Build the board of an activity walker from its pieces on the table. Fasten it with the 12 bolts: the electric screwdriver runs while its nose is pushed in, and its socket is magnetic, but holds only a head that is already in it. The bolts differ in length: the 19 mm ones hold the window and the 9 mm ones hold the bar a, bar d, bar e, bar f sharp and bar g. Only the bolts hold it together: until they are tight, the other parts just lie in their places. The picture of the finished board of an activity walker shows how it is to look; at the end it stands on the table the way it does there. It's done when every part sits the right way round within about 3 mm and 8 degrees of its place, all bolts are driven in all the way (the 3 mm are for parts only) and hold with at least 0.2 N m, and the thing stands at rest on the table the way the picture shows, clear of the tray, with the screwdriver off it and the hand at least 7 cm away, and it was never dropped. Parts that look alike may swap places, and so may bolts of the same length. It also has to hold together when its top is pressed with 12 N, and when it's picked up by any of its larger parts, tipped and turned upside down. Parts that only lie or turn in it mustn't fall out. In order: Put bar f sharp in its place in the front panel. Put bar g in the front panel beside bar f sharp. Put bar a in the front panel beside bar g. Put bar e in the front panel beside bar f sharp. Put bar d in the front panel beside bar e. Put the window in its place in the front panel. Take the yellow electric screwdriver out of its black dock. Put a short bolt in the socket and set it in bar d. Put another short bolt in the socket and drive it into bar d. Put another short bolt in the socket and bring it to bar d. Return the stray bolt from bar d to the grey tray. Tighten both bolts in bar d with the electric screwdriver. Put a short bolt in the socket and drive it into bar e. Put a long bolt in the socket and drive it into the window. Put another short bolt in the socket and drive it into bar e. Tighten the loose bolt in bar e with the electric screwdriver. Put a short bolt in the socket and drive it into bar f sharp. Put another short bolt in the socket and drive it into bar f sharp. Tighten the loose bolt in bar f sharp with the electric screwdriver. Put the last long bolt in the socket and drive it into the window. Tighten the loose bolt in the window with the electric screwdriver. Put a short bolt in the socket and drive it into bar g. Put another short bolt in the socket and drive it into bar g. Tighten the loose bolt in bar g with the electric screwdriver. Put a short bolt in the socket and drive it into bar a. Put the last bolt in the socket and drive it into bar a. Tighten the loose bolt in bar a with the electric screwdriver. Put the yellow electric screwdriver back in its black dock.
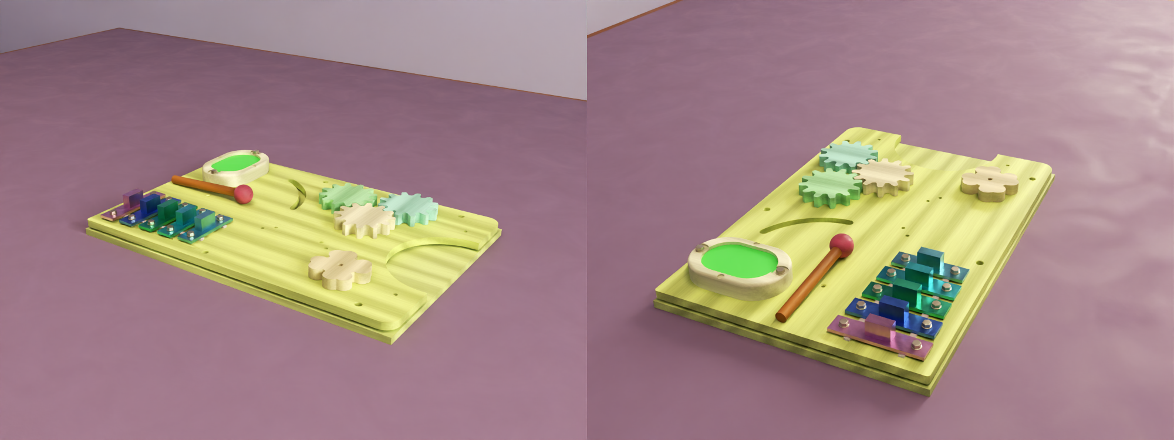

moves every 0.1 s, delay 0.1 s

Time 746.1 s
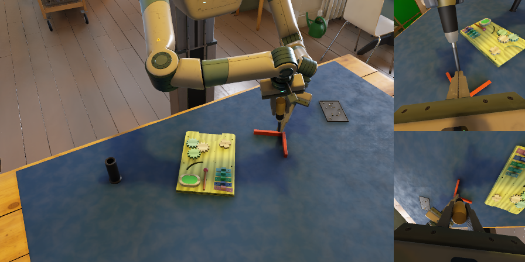C544 R573684473519594530402518505034e475629458 L581721486465574443415500553001e612689607

R499498500505527509500 L499500500
R499498500504521507500
L499499501
L500499502
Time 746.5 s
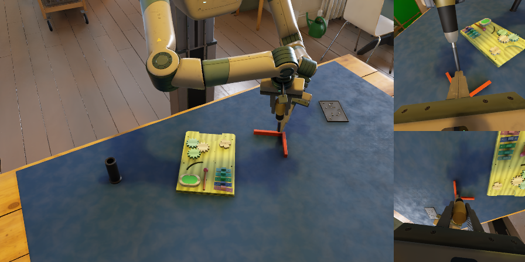C544 R572684473518594530406508533034e476629458 L581721486465574443415500553000e612689607

hold
R499498501
hold
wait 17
L499500501500500500515
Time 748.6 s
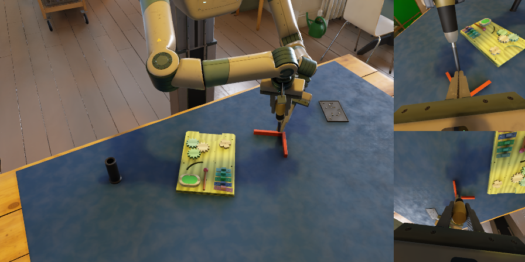C544 R573684473519594530407507535034e476629458 L581721486465574443415500553002e612689607

L499500501500500500507
hold
hold
hold
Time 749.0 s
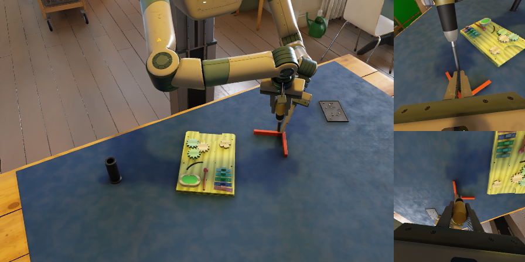C544 R573684473518594530407507535034e476629458 L581721486465574443415500553008e612689607

L502497504
L506495508500501499500
R497496499 L513494515499506495500
R494493495499500500500 L520495521497513489500
R486492487498500501500 L525498524495521483500e540479514
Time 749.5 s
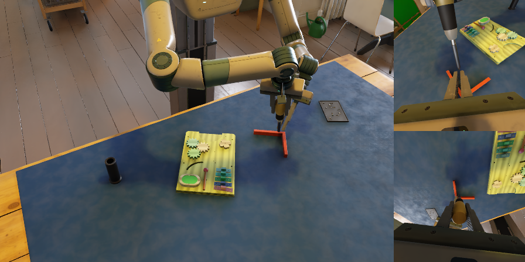C544 R572684472518594530407507535034e476629458 L583720489465575444417503555008e614688609

R477494478496500503500 L527500523493526479500
R468498469494500504500 L527502521493529477500
R462502463492500505500 L527503519493531477500
R458505459492500505500 L526504519494532477500
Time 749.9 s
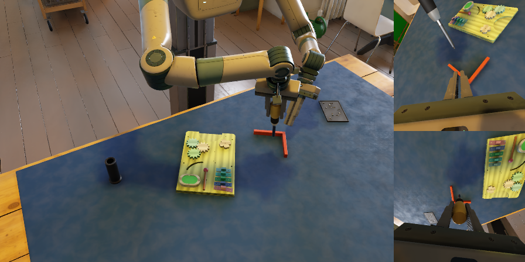C544 R565682465515596525406506534034e472627457 L592721496467579448438524575008e626682614

R457506459492500505500 L527503519494532478500
R456507458492500505500 L527503519494532478500
R456507459491500505500 L527503519494533479500
R456507459491500505500 L527504520494533479500
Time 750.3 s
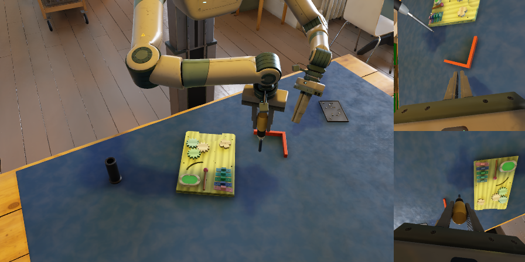C544 R552685451510598516406504534034e462624455 L601722501470583453477541588008e638673616

R456506460491500505500 L527503520495534480500
R457506460491500505500 L526503520495534481500
R458507461491500505500 L526503519495535481500
R463511465492500505500 L526504519496535482500
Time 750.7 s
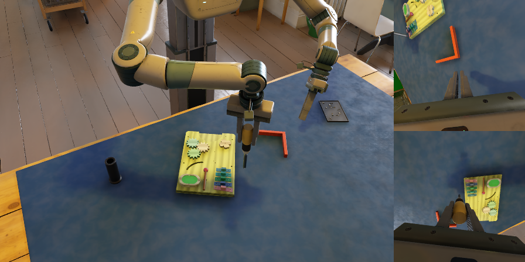C544 R538688438505600506406502534034e453622455 L610723507472587459520547586008e647664618

R469515471494500504500 L527503518496535482500
R478516479496500503500 L527503518496535483500
R487516489 L527502519496536483500
R495512496 L527501519497536484500
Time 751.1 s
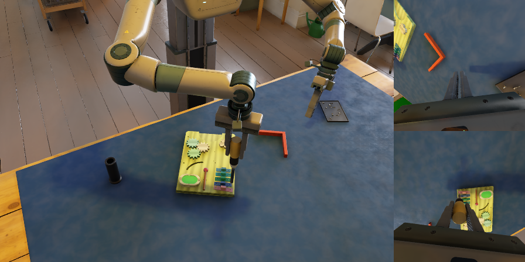C544 R529693429500600500406500534034e448621455 L618725513475590465560543567008e653656619

R498508500 L527501519497536485500
L526501519498537485500
L527502519498537486500
L526502519498537486500
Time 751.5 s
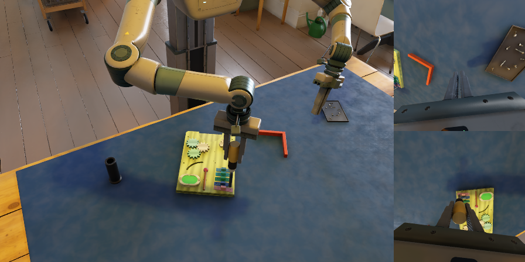C544 R528696428500600500406500533034e447623456 L627726519478593471588532535008e658649621

L526503519498537487500
L527503519498538488500
L527503519499538488500e509483499
L528502519499538489500
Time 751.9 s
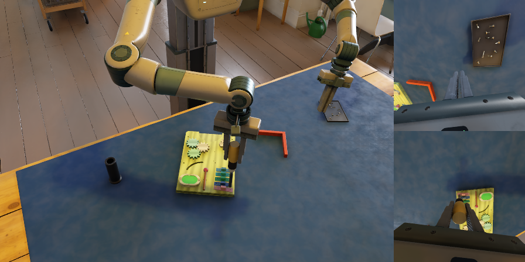C544 R528696428500600500406500533034e447623456 L636727525481595478598519495008e661643622

L526503520500538489500
L526503520500538490500
L526503519500539491500
L526503518501539491500
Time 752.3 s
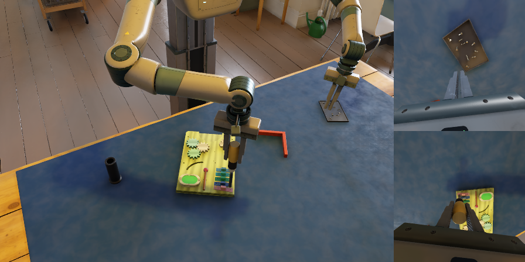C544 R528696428500600500406500533034e447623456 L645728531484598485589507455008e664638622

L527503518501539492500
L526504519501539493500
L526505520501539494500
L524509519502536494500
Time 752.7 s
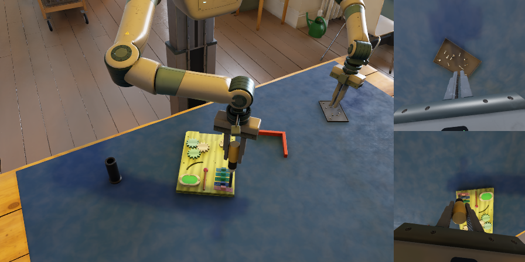C544 R528696428500600500406500533034e447623456 L654730536487599492561501421008e665635622

L522514517502532495500
L516517512501523496500
L509518507501514498500
L503514504
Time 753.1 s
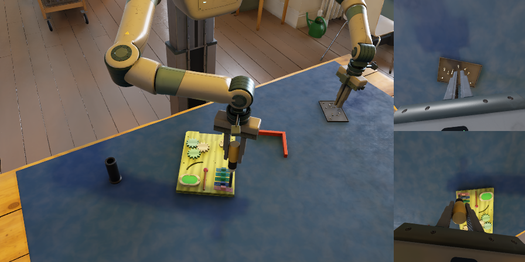C544 R528696428500600500406500533034e447623456 L661734541490599497532501405008e666634622

hold
hold
hold
hold
L499499500
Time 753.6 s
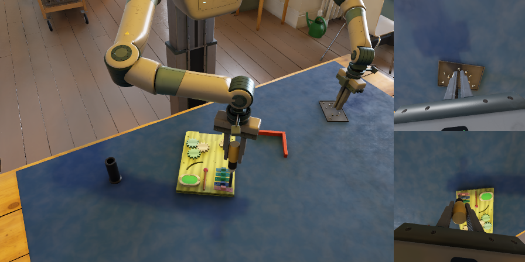C544 R528696428500600500406500533034e447623456 L661737541491600498529501404008e665635621

hold
hold
hold
hold
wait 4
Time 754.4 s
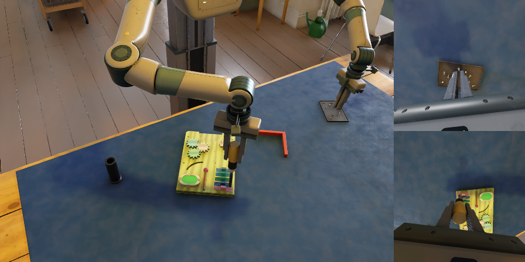C544 R528696428500600500406500533034e447623456 L661737541491600498529501404008e665635621

hold
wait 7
L499500500
L498502500499501499500
R499499500 L498504499
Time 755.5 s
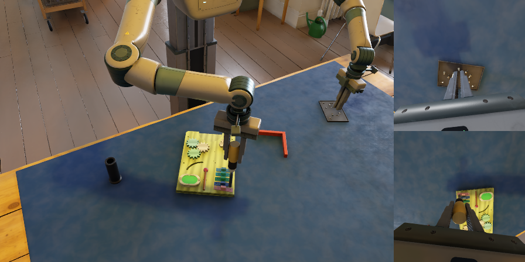C544 R528696428500600500406500533034e447623456 L661738541491600498529501404008e665635621

L498505500
R499500501 L499505500500501499500
R499500501499500500500 L500505501
L500504501
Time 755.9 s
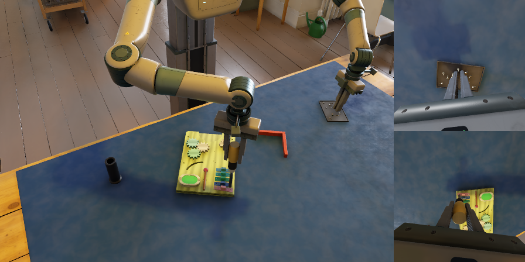C544 R528696428500600500406500534034e447623456 L661739541492600497528500404008e665636621

R499500501
L499502501
hold
L499501500
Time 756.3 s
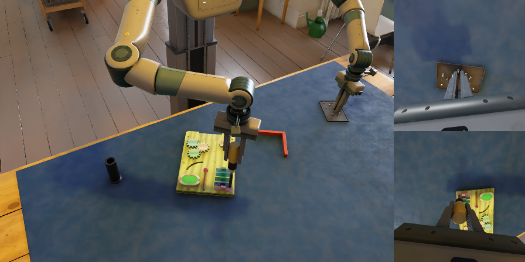C544 R528697428500600499406500533034e447623456 L661741541492600498527500404008e664637620

L499501500
L499499501
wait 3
L499499500
hold
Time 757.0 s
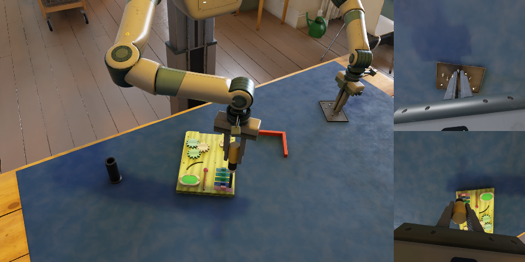C544 R528697428500600499406500533034e447623456 L661741541492600498527500404008e664637620

L499499500500500500503
L499499500499500500503
L499499500499500500496
hold
